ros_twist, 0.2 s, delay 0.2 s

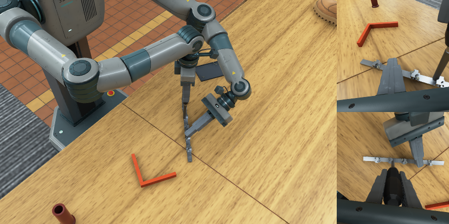R 626 45 154, 1 0 -100, 62 -78 1, 28. L 697 -16 37, -29 -81 -51, -94 34 0, 0. Base. Camera 1058 -569 1020, -39 47 -79, 76 65 0

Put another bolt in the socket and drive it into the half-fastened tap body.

right_twist: {linear: {x: 0.002, y: -0.002, z: 0.024}, angular: {x: 0.00, y: 0.00, z: 0.00}}
right_gripper: {position: 0.019}
left_twist: {linear: {x: 0.002, y: 0.000, z: -0.001}, angular: {x: 0.00, y: 0.00, z: 0.00}}
left_gripper: {position: 0.000}
cmd_vel: {linear: {x: 0.000, y: 0.000}, angular: {z: 0.00}}
